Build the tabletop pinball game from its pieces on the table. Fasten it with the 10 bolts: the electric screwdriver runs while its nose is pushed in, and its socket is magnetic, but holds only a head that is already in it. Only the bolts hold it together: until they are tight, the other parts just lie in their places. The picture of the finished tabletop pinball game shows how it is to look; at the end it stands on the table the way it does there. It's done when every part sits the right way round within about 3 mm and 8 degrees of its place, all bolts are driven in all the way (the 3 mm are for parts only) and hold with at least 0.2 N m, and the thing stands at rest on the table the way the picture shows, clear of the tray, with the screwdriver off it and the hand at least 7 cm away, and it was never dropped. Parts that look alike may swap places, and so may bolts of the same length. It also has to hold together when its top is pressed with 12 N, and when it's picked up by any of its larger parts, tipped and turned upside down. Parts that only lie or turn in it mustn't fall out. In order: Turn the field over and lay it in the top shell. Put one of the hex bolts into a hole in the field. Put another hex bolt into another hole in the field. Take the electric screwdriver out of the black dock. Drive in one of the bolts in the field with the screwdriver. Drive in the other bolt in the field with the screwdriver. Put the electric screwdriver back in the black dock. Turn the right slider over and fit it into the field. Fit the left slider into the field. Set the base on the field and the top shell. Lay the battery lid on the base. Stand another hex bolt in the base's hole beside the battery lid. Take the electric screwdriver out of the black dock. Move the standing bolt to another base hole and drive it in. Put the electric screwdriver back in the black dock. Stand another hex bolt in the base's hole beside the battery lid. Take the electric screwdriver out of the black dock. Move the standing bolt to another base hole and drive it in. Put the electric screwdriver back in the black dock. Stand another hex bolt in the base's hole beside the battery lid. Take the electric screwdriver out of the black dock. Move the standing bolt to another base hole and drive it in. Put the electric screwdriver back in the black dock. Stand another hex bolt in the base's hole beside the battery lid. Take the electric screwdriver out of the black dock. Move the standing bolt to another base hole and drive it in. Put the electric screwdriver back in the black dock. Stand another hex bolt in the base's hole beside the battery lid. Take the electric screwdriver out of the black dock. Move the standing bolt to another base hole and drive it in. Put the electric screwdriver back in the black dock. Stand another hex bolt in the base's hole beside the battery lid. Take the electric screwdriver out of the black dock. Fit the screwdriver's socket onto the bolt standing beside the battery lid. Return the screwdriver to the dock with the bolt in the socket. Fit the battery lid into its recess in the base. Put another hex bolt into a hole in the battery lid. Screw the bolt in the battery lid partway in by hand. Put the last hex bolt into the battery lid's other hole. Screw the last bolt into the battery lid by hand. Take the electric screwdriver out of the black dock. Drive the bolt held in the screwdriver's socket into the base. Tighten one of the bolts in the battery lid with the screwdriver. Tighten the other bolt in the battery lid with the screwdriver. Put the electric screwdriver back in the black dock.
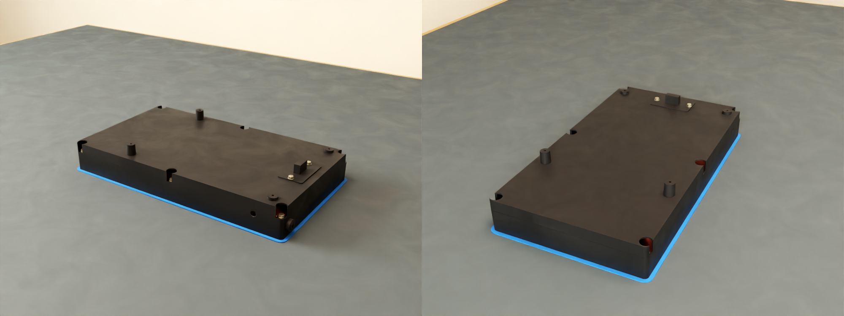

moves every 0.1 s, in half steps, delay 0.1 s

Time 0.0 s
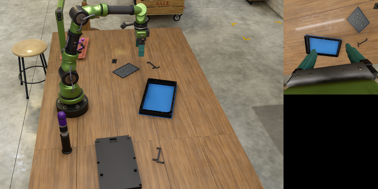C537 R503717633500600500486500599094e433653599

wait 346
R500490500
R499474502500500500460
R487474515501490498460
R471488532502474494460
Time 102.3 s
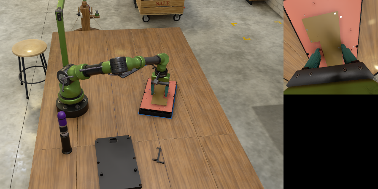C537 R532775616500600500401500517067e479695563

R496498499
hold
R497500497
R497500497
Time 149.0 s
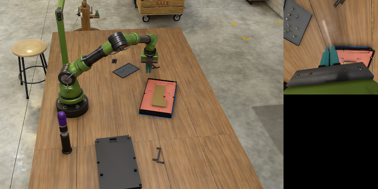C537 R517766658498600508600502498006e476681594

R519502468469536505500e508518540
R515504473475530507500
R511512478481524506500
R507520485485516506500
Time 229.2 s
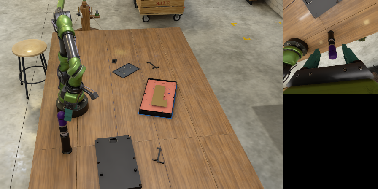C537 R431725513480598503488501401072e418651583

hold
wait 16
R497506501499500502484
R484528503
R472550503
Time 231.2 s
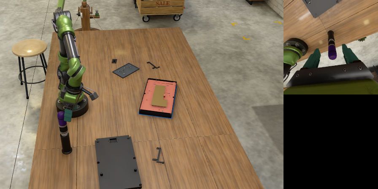C537 R430726513479598503488501401072e418651583

R463562505
R464560507
R471548505
R479534501e510502495
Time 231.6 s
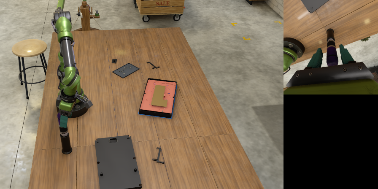C537 R423738514479598503488500401056e418651582

R485524501
R493514502
R494508500
hold
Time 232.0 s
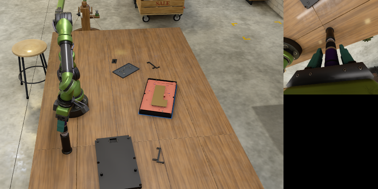C537 R420744515479598503488500401056e420651581

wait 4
R500498500500500500460
R500500500500500500460
R500500500498500499460
hold
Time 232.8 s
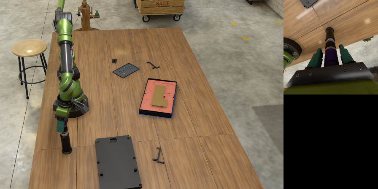C537 R419744514479598503488500401048e420651580

R500500500500500500460
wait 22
R500496500
R500484500
R500466500
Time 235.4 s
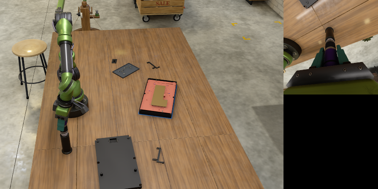C537 R419744514479598502488500401039e419651581

R501442498
R501426498
R503410499
R511406497
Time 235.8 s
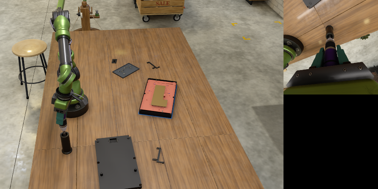C537 R419733514479598502488500401039e416651585

R540422492500498500500
R571450487500494500500
R592484488501490498500
R601508495500488500500
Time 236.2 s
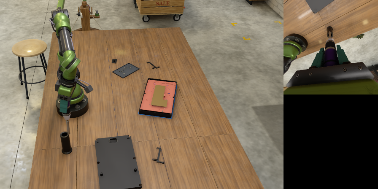C537 R428716513479598502490500401039e416650585

R601516514500488500500
R598516530500486500500
R593516543500486500500
R588514552500486500500
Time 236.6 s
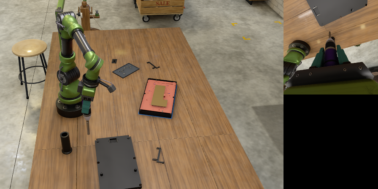C537 R450719516479598500499500400039e423651582

R584514559501486498500
R583516561501486498500
R582514558500486500500
R582508558500488500500
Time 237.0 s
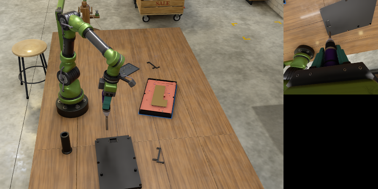C537 R469723528479598498510500401039e426652583

R583506561501488498500
R583504561501488498500
R585502561500488500500
R585502561500488500500
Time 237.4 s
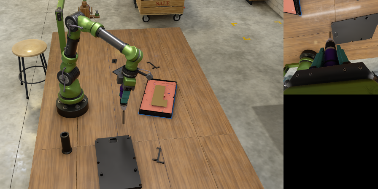C537 R487725541480598496520500402039e433653583

R585502561500488500500
R583504561500488500500
R583508561500490500500
R581510560501490498500
